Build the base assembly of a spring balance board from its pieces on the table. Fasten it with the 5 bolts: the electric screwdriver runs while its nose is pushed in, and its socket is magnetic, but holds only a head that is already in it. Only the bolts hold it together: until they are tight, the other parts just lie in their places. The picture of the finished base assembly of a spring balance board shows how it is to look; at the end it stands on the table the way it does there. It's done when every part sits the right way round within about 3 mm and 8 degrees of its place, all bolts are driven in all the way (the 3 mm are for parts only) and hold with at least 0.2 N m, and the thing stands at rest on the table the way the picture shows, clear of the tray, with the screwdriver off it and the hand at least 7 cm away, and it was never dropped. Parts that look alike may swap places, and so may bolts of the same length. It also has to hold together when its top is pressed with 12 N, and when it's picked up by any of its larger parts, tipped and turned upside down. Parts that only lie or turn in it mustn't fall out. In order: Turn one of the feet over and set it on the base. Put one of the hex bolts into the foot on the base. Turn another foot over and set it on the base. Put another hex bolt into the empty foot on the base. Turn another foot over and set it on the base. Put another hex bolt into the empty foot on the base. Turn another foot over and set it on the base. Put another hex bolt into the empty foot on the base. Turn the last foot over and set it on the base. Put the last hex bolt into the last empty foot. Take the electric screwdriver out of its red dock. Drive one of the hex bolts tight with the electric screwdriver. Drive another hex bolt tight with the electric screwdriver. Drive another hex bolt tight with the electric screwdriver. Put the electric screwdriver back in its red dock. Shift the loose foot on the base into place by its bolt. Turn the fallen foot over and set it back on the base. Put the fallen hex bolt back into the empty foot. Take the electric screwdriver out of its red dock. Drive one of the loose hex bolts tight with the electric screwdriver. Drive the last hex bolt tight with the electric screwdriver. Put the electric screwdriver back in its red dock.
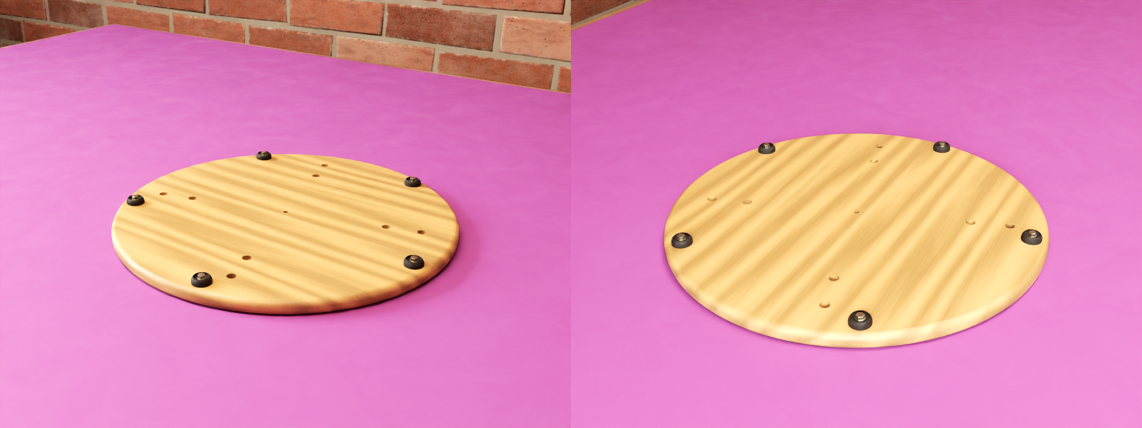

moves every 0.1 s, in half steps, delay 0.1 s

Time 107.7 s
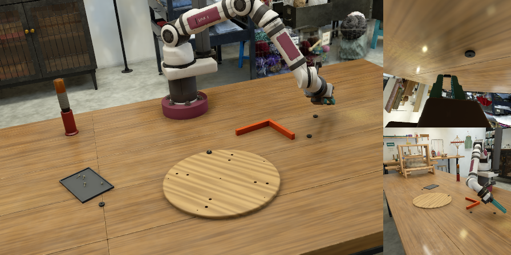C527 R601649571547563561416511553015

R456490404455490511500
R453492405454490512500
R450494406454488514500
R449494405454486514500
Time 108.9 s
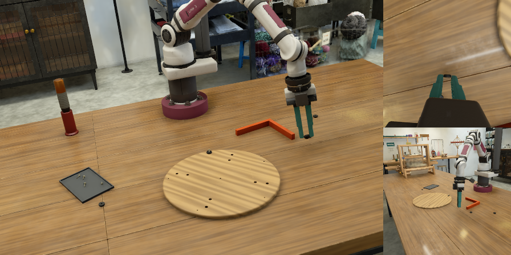C527 R567648514514598490402515509015

R452516417469488514500
R460514427474488511500
R467512440481490510500
R476514456486494508500
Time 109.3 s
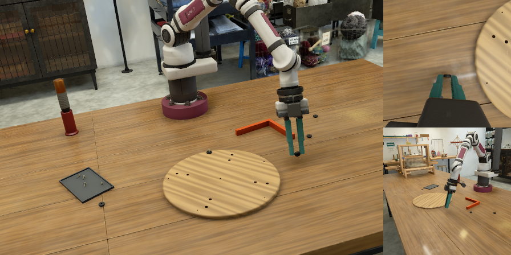C527 R557651497506595470400506497015

R485514471490496505500
R493512484
hold
hold
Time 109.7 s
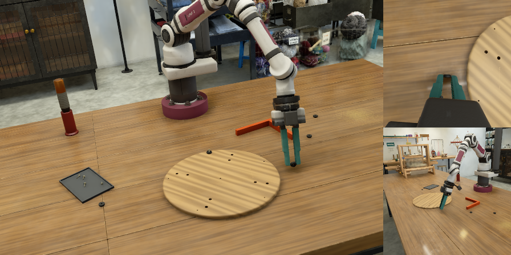C527 R553654491504593464400502494015

R500500500
hold
hold
R500502500
R498506499
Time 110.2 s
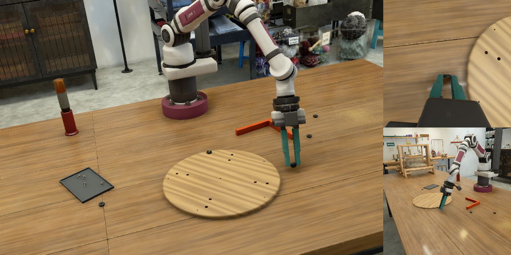C527 R553654490504593464400502494015

R498510499
R500510500
R500510500
R500508500
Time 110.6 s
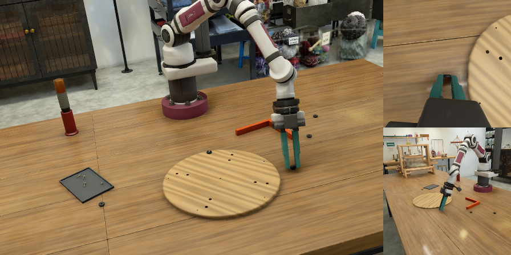C527 R553656490504593464400502494015

R500506500
R500504500
R500504500
R500504500
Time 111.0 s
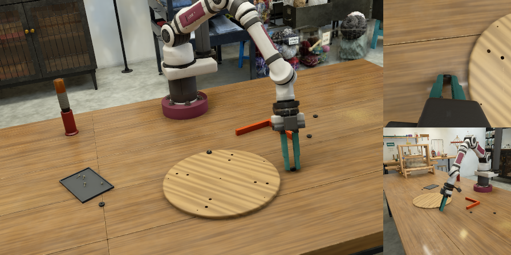C527 R553657490504593464400502494015

R500506500
R500508500
R500510500
R500500500500500500500
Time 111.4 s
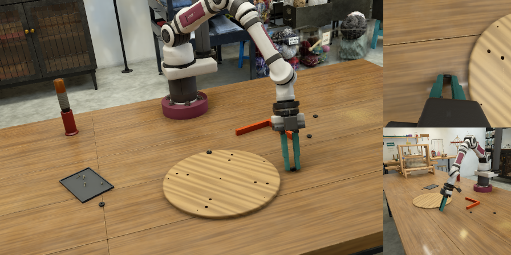C527 R553657490504593463400502494016

hold
hold
hold
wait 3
R499500502504500500500
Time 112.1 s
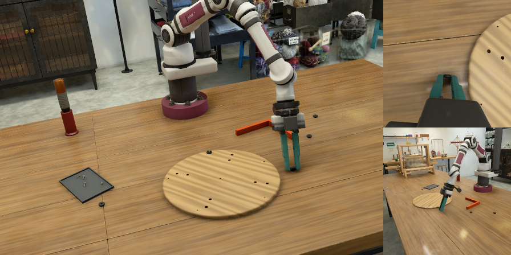C527 R553657490504593463400502494015

R499500504511500500500
R500500506516500502500
R500502506521500502500
R500502506523500500500
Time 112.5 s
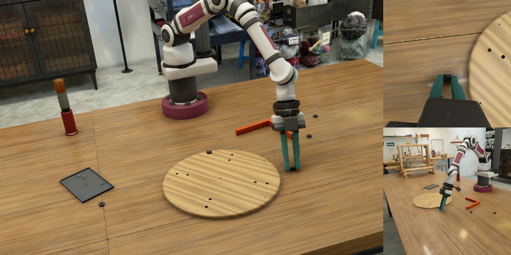C527 R553657491504595470400502494015

R500504506523500500500
R502504507523500500500
R502506507523500500500
R500506504521500502500
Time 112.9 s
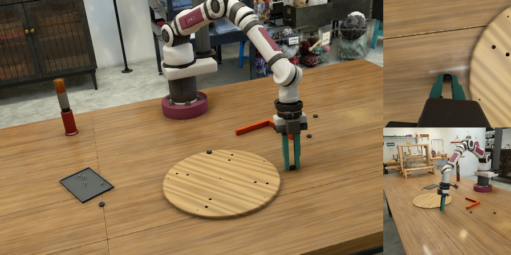C527 R553657492503599487400502494016

R500506504519500501500
R500506504513500501500
R500506504504500500509
hold
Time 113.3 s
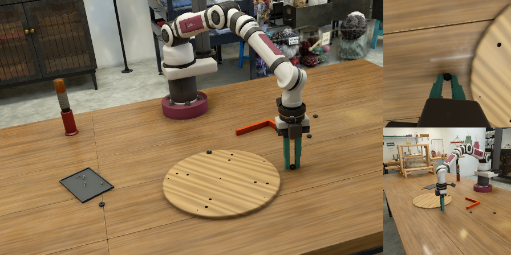C527 R553657493502600501400502494016

hold
hold
hold
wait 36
R497500497489500500500
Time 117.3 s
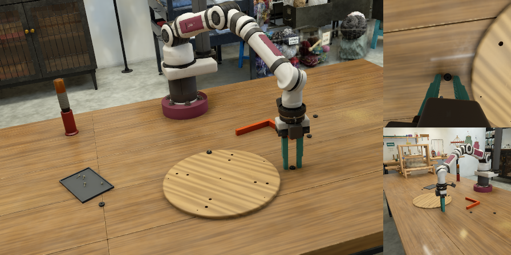C527 R553658494503600501400503494025

R498498493481500499500
R500498494477500500500
R500498494477500500500
R500498494477500500500
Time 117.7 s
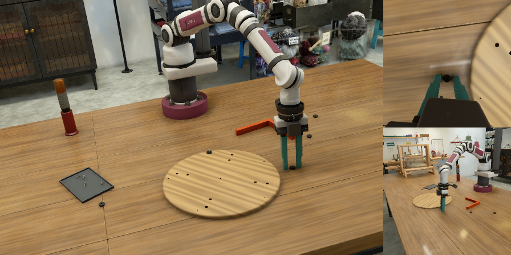C527 R553658493503599489400502494025

R500500494479500498488
R501500498487500499500
hold
hold
